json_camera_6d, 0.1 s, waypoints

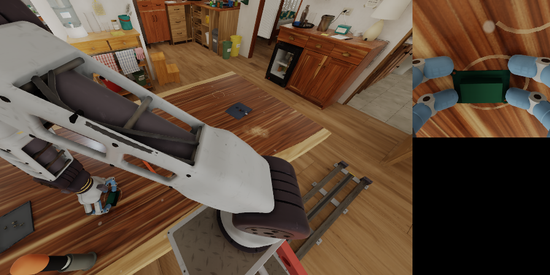R -419 262 587, 0 64 77, -10 -76 64, 49, tips 18 -32 132, 18 32 131, -18 33 131, -18 -32 131. Base. Head -34 50. Camera 1383, 0 -64 -77
{"arm": {"position": [-0.419, 0.262, 0.587], "rotation": [-0.995, 0.075, -0.063, -0.098, -0.762, 0.640], "gripper": 0.049, "thumb": [0.018, -0.032, 0.132], "index": [0.018, 0.032, 0.131], "middle": [-0.018, 0.033, 0.131], "ring": [-0.018, -0.032, 0.131]}, "base": [0.000, 0.000, 0.000], "head": [-0.595, 0.873]}

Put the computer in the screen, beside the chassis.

{"arm": {"position": [-0.419, 0.261, 0.587], "rotation": [-0.995, 0.075, -0.062, -0.098, -0.762, 0.640], "gripper": 0.039, "thumb": [0.019, -0.027, 0.131], "index": [0.018, 0.027, 0.130], "middle": [-0.018, 0.028, 0.130], "ring": [-0.018, -0.027, 0.130]}, "base": [0.000, 0.000, 0.000], "head": [-0.583, 0.873]}
